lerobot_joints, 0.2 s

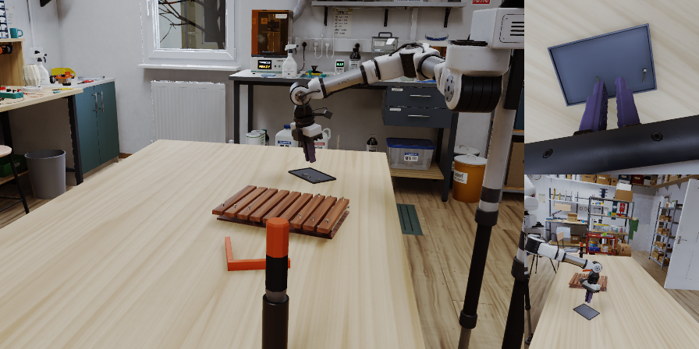R joints 83 98 -109 90 -89 82 146, 625 -391 69, -18 -15 -97, -64 77 0, 12. Torso joints 638. Base. Camera 547 1205 494, 14 -95 -29, -99 -15 1
{"j1.pos": 82.6, "j2.pos": 98.1, "j3.pos": -109.0, "j4.pos": 89.7, "j5.pos": -89.3, "j6.pos": 82.3, "j7.pos": 146.2, "grip.pos": 11, "t1.pos": 638.3, "forward.pos": 0.0, "left.pos": 0.0, "turn_left.pos": 0.0}

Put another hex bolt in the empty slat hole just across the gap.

{"j1.pos": 77.7, "j2.pos": 101.9, "j3.pos": -111.4, "j4.pos": 91.4, "j5.pos": -89.3, "j6.pos": 89.5, "j7.pos": 151.9, "grip.pos": 11, "t1.pos": 638.3, "forward.pos": 0.0, "left.pos": 0.1, "turn_left.pos": 0.0}
